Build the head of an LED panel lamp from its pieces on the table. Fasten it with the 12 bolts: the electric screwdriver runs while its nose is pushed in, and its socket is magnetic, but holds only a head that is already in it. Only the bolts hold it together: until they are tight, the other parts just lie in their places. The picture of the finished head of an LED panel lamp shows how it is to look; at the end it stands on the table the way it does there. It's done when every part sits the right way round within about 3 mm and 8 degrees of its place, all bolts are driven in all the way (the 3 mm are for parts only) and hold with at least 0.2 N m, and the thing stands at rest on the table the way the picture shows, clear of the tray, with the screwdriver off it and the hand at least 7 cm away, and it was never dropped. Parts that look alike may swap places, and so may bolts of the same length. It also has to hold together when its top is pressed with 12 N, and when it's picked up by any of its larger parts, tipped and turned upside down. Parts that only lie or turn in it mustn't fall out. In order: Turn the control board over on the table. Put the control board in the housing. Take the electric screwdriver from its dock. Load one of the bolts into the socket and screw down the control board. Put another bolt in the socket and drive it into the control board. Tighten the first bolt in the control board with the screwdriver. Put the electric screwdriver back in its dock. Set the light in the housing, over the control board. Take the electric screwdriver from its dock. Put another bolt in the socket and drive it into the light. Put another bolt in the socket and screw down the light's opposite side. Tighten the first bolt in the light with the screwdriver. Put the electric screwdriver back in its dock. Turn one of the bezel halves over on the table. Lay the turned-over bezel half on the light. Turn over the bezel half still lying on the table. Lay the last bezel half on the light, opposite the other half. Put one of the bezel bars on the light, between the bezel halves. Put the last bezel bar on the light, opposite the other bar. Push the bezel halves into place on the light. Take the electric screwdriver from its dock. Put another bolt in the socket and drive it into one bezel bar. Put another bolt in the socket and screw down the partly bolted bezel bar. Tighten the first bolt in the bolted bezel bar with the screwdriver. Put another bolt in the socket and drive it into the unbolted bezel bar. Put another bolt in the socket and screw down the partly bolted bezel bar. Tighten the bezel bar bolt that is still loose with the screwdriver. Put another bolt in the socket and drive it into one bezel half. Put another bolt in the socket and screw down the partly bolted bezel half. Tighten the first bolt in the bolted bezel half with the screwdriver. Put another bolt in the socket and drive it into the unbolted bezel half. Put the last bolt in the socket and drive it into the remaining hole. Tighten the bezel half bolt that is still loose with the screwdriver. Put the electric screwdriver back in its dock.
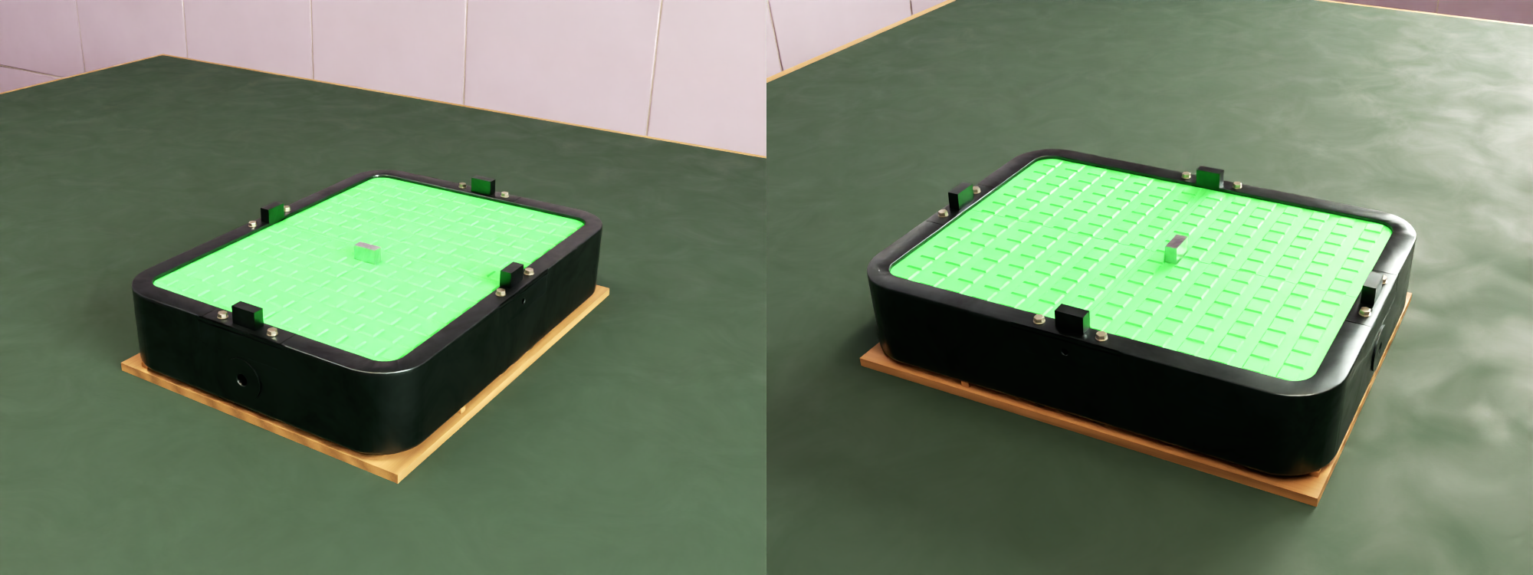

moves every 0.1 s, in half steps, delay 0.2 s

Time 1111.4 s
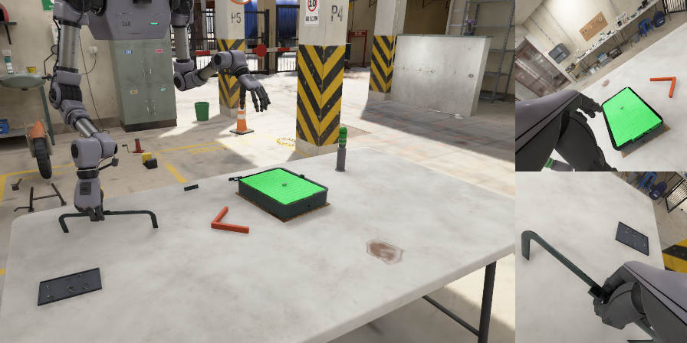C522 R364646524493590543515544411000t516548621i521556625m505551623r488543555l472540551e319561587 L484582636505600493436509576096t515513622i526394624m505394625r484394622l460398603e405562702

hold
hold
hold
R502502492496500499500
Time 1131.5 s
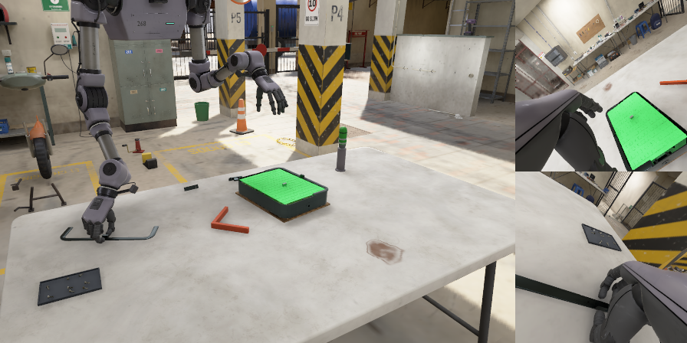C522 R370662509500600499471499404007t516531608i522562609m505544572r489540564l473538558e343563587 L502582624505600493439509579096t515513622i526394624m505394625r484394622l460398603e425562693

Rt500502500m500500497r500500497l500500498
Rt500502500i500498500m500500497r500500497l500500498
Rt500503500i500498500m500500497r500501498l500501498
Ri500498499m500500497r500501498
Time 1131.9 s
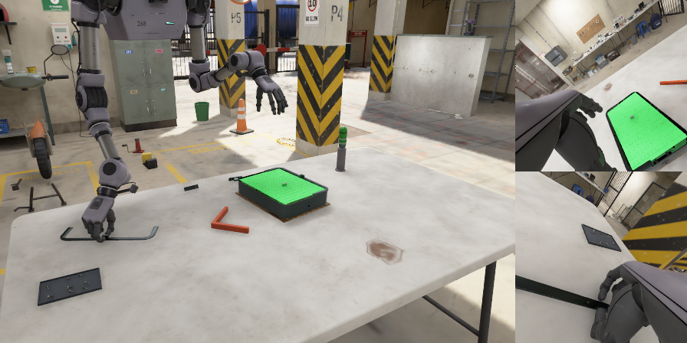C522 R370662509500600499471499404003t516533607i522560608m505544568r489540560l473538555e343563587 L502582624505600493439509579096t515513622i526394624m505394625r484394622l460398603e425562693

Rt500503499i500498499m500501498r500501499l500501499
Ri500498500r500501499l500501499
Rt500502500
hold
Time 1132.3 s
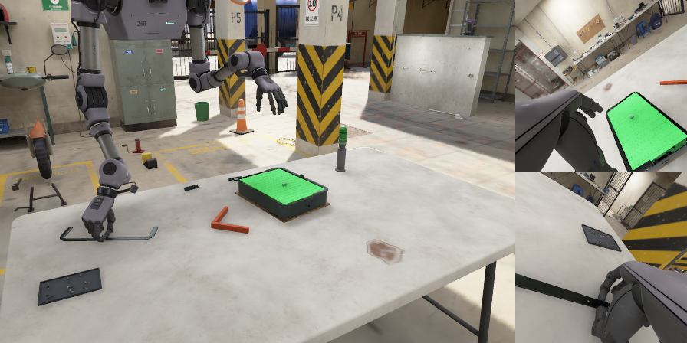C522 R370662509500600499471499404000t516537607i522556609m505545565r488542558l472539552e343563587 L502582624505600493439509579096t515513622i526394624m505394625r484394622l460398603e425562693

Rt500502500i500498500
Rt500503499
Ri500497499
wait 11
R500498500
R500496500
R500492500t501503499
R500486500
R500478500
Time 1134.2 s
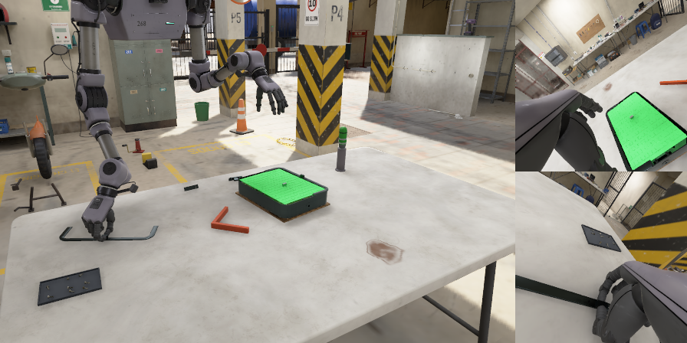C522 R370661509500600499471499404000t516537607i522556609m505545565r488542558l472539552e342563587 L502582624505600493439509579096t515513622i526394624m505394625r484394622l460398603e425562693

R500474500
R500470500
R500470500
R500474500
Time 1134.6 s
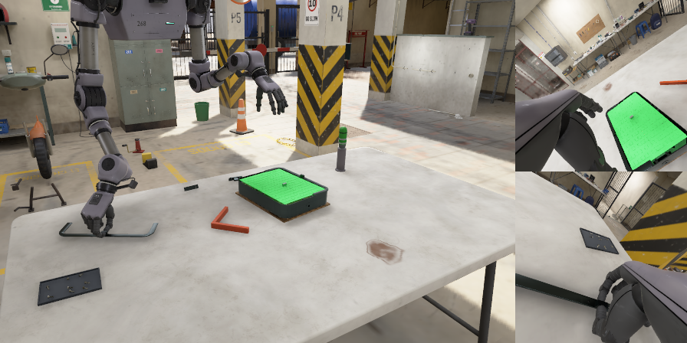C522 R370657510500600499471499404000t516537607i522556609m505545565r488542558l472539552e339563590 L502582624505600493439509579096t515513622i526394624m505394625r484394622l460398603e425562693

R500484500
hold
hold
hold
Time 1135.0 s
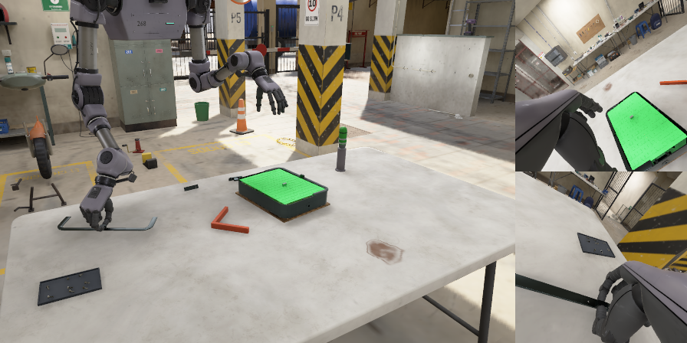C522 R370652510500600499471499404000t516537607i522556609m505545565r488542558l472539552e337562592 L502582624505600493439509579096t515513622i526394624m505394625r484394622l460398603e425562693

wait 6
R500498500
hold
R500500500
Ri500497498
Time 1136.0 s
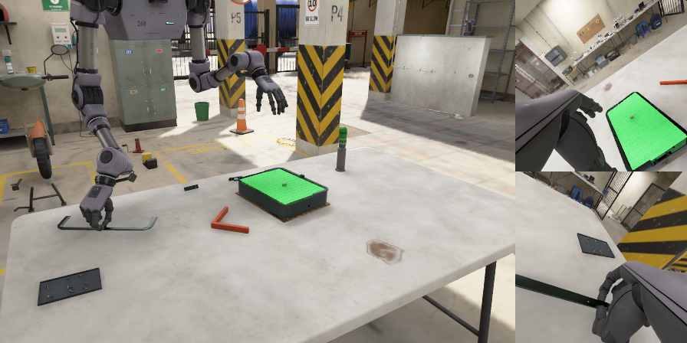C522 R370652510500600499471499404000t516537607i522556609m505545565r488542558l472539552e337562592 L502582624505600493439509579096t515513622i526394624m505394625r484394622l460398603e425562693

hold
hold
Ri500497499
hold
hold
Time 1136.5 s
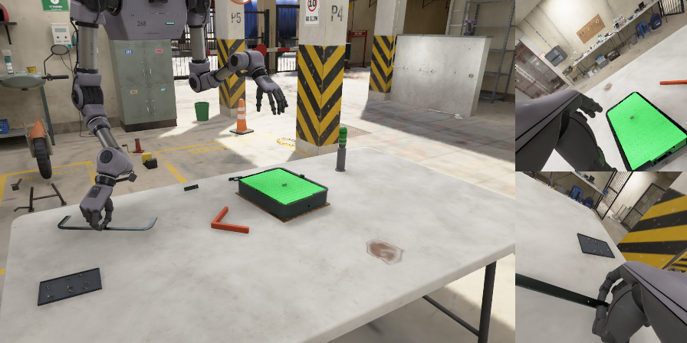C522 R370652510500600499471499404000t516537607i522556608m505545565r488542558l472539552e337562591 L502582624505600493439509579096t515513622i526394624m505394625r484394622l460398603e425562693

hold
hold
hold
hold
R500498500
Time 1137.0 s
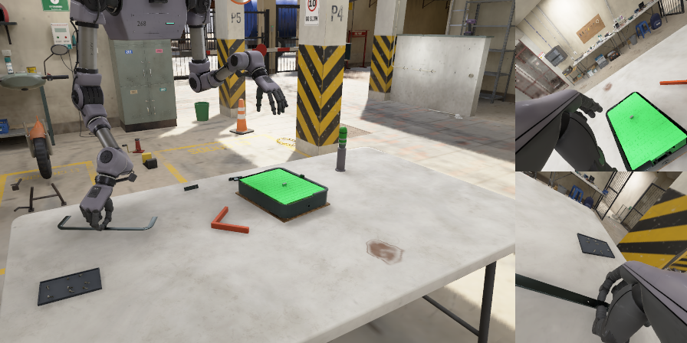C522 R370652510500600499471499404000t516537607i522556609m505545565r488542558l472539552e337562592 L502582624505600493439509579096t515513622i526394624m505394625r484394622l460398603e425562693

R505492497500502500500
R510484494500504500500
R521466489500510498500
R532450485499514496500
R542434479499520496500
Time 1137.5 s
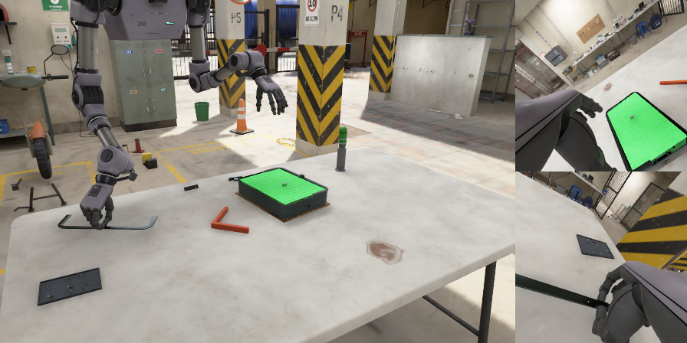C522 R371650509500600499469499405000t516537607i522556609m505545565r488542558l472539552e338562592 L502582624505600493439509579096t515513622i526394624m505394625r484394622l460398603e425562693

R545426476499522498500t500503499
R543426475499522498500
R536436478500518498500
R522462487500512498500i500496498 L500500500
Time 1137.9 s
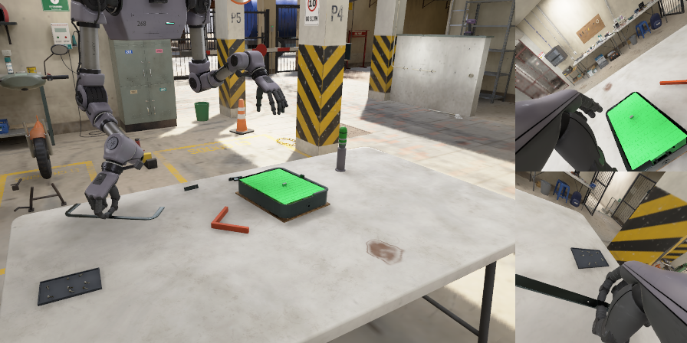C522 R380635504503600497456499410000t516537608i522556609m505545565r488542558l472539552e344563590 L502582624505600493439509579096t515513622i526394624m505394625r484394622l460398603e425562693

R509486496
hold
Rt501504499
hold
